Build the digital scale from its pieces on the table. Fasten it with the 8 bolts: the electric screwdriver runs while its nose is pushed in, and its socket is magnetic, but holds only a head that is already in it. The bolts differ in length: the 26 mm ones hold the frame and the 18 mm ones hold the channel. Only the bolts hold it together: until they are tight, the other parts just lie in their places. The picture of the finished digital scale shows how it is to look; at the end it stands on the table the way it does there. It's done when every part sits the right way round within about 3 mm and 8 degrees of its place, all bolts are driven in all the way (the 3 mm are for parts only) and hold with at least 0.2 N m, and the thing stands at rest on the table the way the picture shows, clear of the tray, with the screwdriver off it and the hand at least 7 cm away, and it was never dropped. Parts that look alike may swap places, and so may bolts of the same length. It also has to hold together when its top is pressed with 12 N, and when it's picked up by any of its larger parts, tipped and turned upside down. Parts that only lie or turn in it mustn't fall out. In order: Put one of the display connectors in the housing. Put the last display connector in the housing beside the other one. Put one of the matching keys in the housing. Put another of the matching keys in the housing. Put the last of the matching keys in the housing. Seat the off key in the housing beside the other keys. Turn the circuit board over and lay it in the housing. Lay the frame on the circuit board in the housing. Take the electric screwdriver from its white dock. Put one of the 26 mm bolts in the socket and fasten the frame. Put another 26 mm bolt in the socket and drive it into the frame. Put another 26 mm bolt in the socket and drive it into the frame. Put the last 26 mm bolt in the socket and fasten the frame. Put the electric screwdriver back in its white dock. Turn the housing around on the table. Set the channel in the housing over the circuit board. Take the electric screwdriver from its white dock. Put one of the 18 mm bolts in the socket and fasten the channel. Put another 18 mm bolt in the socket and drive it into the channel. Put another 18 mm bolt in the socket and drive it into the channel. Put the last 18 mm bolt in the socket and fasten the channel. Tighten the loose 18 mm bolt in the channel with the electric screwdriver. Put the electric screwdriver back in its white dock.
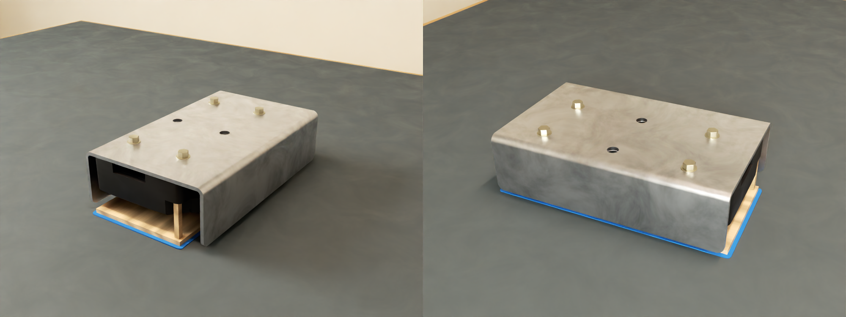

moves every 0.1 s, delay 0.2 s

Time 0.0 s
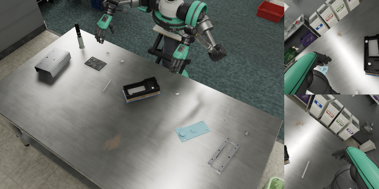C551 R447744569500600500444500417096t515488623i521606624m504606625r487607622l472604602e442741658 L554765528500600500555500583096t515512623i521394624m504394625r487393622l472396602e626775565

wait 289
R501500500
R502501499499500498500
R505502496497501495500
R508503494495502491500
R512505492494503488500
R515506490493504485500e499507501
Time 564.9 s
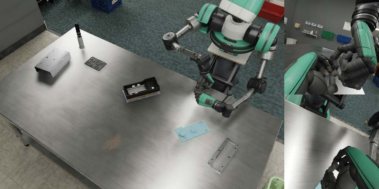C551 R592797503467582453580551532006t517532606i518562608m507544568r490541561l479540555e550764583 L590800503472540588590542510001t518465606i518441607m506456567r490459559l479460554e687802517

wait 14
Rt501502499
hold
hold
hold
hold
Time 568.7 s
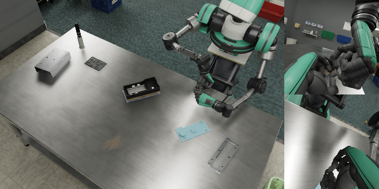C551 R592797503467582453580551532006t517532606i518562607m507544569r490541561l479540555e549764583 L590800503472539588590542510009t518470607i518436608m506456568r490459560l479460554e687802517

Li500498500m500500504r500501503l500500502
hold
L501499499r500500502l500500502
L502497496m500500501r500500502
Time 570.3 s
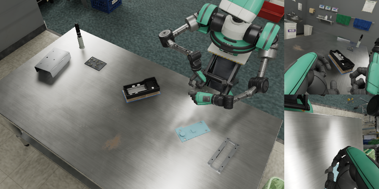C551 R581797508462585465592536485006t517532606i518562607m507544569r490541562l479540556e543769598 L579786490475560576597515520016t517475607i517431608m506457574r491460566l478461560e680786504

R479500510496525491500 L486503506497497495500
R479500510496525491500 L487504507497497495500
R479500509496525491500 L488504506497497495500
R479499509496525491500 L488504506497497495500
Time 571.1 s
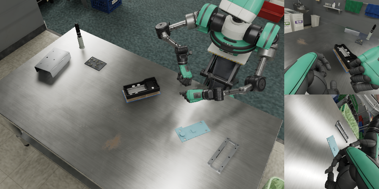C551 R562797517467593484559507420006t517532606i518562607m507544569r490541562l479540556e539769621 L568790495479569570596502527016t517475607i517431608m506457574r491460566l478461560e673783504

R475501510496525492500 L491507507498498497500
R473502510495525492500 L491508508498498497500
R472502510495526492500 L491508508498498497500
R471501510495526493500 L491508507498498497500
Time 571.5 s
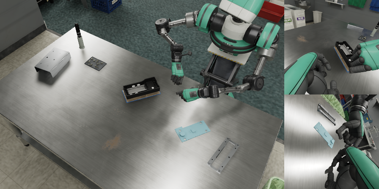C551 R551798522475596489524495403006t517532606i518562607m507544569r490541562l479540556e539767631 L564794498481572567595497530016t517475607i517431608m506457574r491460566l478461560e670782506

R470502510494525493500e501491517 L491507508499499497500
R469503510494525493500 L491507508498499497500
R468504510494526493500 L491508508498498497500
R467503510494526494500 L491508507498498497500
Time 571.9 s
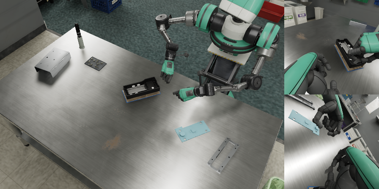C551 R538799526482598489485486402006t517532606i518562607m507544569r490541562l479540556e539764639 L560797502483574565595493532016t517475607i517431608m506457574r491460566l478461560e667782507

R466503510494526494500 L490507508499498497500
R463505510494526494500 L491506508499498497500
R458507510494526495500 L491507508498499498500
R454507509493525497500 L491507508498499498500
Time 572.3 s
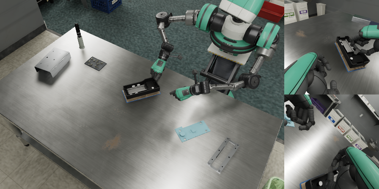C551 R523801530488598486447482417006t517532606i518562607m507544569r490541562l479540556e540763642 L556801505485576563593490535016t517475607i517431608m506457574r491460566l478461560e664781509

R453508507493524499500 L492506507499499498500
R452508506494522501500 L493505506499499498500
R450508505495520502500 L494505505499498498500
R449510504495518503500e500510486 L495504504499499498500
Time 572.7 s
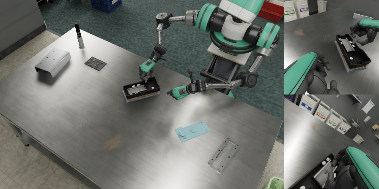C551 R502805533485597481421477444006t517532606i518562607m507544569r490541562l479540556e540766641 L552804508486578562592487536016t517475607i517431608m506457574r491460566l478461560e661780510

R451512503495517503500 L496504503499499498500
R460515501495514503500 L497503503
R477519500497508502500 L497502503
R492517500 L498501502499500499500
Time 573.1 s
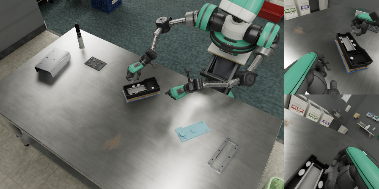C551 R481810534477595479410471467006t517532606i518562607m507544569r490541562l479540556e540771634 L550806509487579560591485538016t517475607i517431608m506457574r491460566l478461560e659780512

R499509500500501501500
L501499501500500500500
hold
L500500500
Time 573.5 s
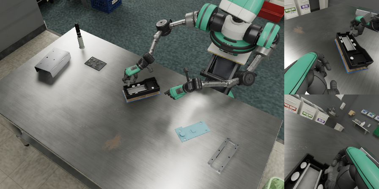C551 R479815534476595479409470470006t517532606i518562607m507544569r490541562l479540556e541774633 L550806510488579560591485538016t517475607i517431608m506457574r491460566l478461560e658779512

hold
R500500500
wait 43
R500501500502501501500
R499502500505503502500
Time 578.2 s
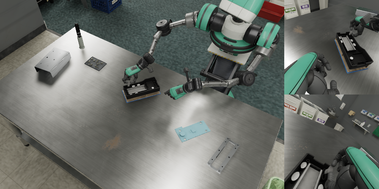C551 R479815534475595479409470470006t517532606i518562607m507544569r490541562l479540556e541774633 L550806510488579560591485538016t517475607i517431608m506457574r491460566l478461560e658779512

R499504500507504502500
R499505500508505502500
R500506500506504502500
R501506500
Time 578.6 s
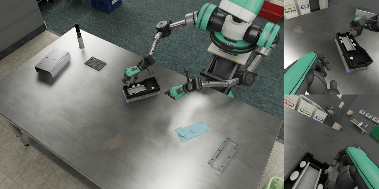C551 R478816534472595487409470472006t517532606i518562607m507544569r490541562l479540556e541776628 L549806510488579560591485538016t517475607i517431608m506457574r491460566l478461560e658779512

R500506501
R500505501
hold
R501501500
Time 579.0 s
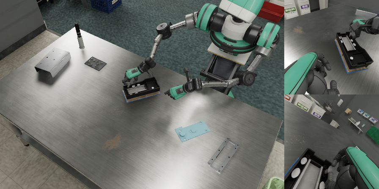C551 R478819534471595492409470473006t517532606i518562607m507544569r490541562l479540556e542777627 L550806510488579560591485538016t517475607i517431608m506457574r491460566l478461560e658779512

hold
R502500501501500500500
R503500501
R502500501500500499500t500501500
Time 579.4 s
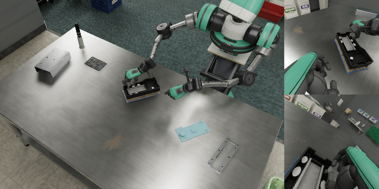C551 R478820534471595492409470473006t517532606i518562607m507544569r490541562l479540556e542777627 L550806510488579560591485538016t517475607i517431608m506457574r491460566l478461560e658779512

R500500501501500496500
R499501500502500493500
R498501499503500492500
R498500499503500492500
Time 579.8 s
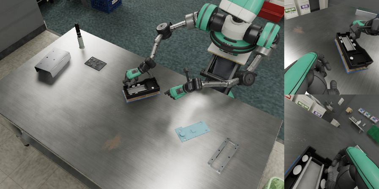C551 R479820535474596493408474473006t517532606i518562607m507544569r490541562l479540556e542776626 L550806510488579560591485538016t517475607i517431608m506457574r491460566l478461560e658779512

R497500499503500492500
R497500499503500492500
R497500498502500493500
R497501499502500494500
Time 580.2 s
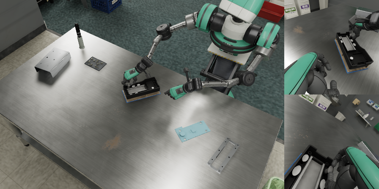C551 R478821535487599498405487472006t517532606i518562607m507544569r490541562l479540556e541776621 L549806510488579560591485538016t517475607i517431608m506457574r491460566l478461560e658779512

R499502500501500496500
R500503500500500498500
R500502500
hold
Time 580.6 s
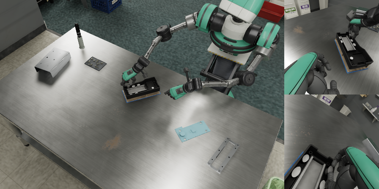C551 R478822534495600500404495471006t517532606i518562607m507544569r490541562l479540556e541776619 L550806510488579560591485538016t517475607i517431608m506457574r491460566l478461560e658779512

hold
hold
hold
hold
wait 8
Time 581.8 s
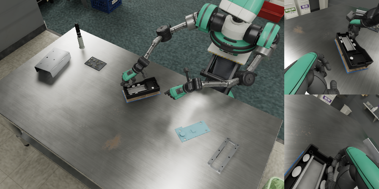C551 R477822534495600500404495471006t517532606i518562607m507544569r490541562l479540556e541776618 L550806510488579560591485538016t517475607i517431608m506457574r491460566l478461560e658779512

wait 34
R500496500
R500492501
R501490501497499503500
R502490500494498506500
R503491501491498509500e499497522
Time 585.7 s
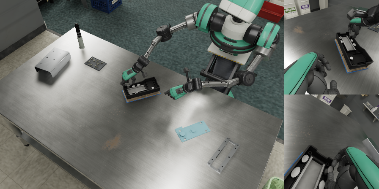C551 R477820534493600498405493471006t517532606i518562607m507544569r490541562l479540556e541775620 L549806510488579560591485538016t517475607i517431608m506457574r491460566l478461560e658779512

R504492501489498511500
R504493502490497510500
R503493501492497508500
R502495500495499505500
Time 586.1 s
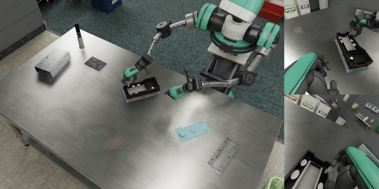C551 R478816534479596484408475470006t517532606i518562607m507544569r490541562l479540556e541774630 L550806510488579560591485538016t517475607i517431608m506457574r491460566l478461560e658779512

hold
hold
hold
hold
hold
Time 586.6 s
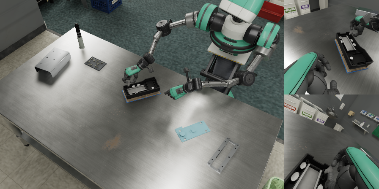C551 R479815534475595479410470470006t517532606i518562607m507544569r490541562l479540556e541774633 L550806510488579560591485538016t517475607i517431608m506457574r491460566l478461560e658779512

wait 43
R500500500501500500500
R499502500504503499500
R499504500507506498500
R499505499508506498500
R499506500507505499500
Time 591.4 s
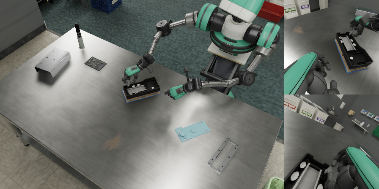C551 R478815534475596484408472472006t517532606i518562607m507544569r490541562l479540556e541775629 L550806510488579560591485538016t517475607i517431608m506457574r491460566l478461560e658779512

R499506500504503500500
R500507500502501500500
R500505501i500499500
R500503501
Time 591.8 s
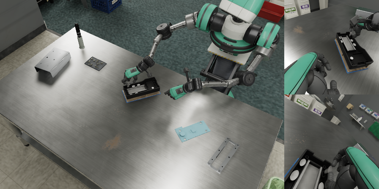C551 R478818534476597493406475475006t517532606i518562607m507544569r490541562l479540556e542777625 L549806510488579560591485538016t517475607i517431608m506457574r491460566l478461560e658779512

R501501500
R502501500t500502499
R502501501
R502500501
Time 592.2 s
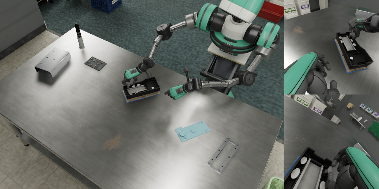C551 R478820534476597494406475475006t517532606i518562608m507544569r490541562l479540556e542777625 L549806510488579560591485538016t517475607i517431608m506457574r491460566l478461560e658779512

R502500501500501499500
R501500501501501497500
R500500500502500494500
R499500499503500492500i500498500
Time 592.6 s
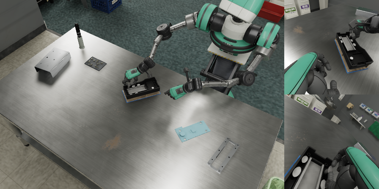C551 R479820535477597494406476476005t517532606i518562607m507544569r490541562l479540556e542777625 L549806510488579560591485538016t517475607i517431608m506457574r491460566l478461560e658779512

R498501499503500492500
R497501499503500492500
R497501499502500492500
R498501499502499492500
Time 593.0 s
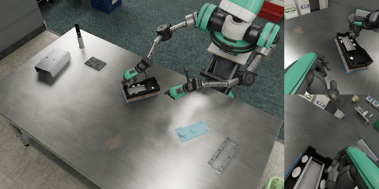C551 R478821535488599498404488475005t517532606i518562608m507544569r490541562l479540556e542776620 L549806510488579560591485538016t517475607i517431608m506457574r491460566l478461560e658779512

R498502499502499493500
R499502499502500495500
hold
R500500500
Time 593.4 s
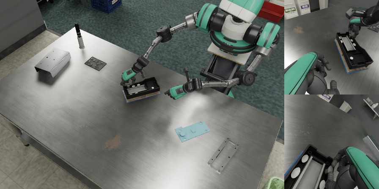C551 R477822534499600502403500474005t517532606i518562608m507544569r490541562l479540556e542775616 L549806510488579560591485538016t517475607i517431608m506457574r491460566l478461560e658779512

hold
hold
hold
hold
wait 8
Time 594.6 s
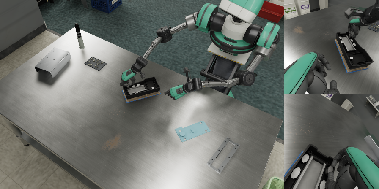C551 R477822534500600502403501474005t517532606i518562608m507544569r490541562l479540556e542775615 L550806510488579560591485538016t517475607i517431608m506457574r491460566l478461560e658779512

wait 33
R500498500
R500494500
R501490500498500502500
R502490501494498506500
R503492502492497510500
R504493502490496512500e499498529
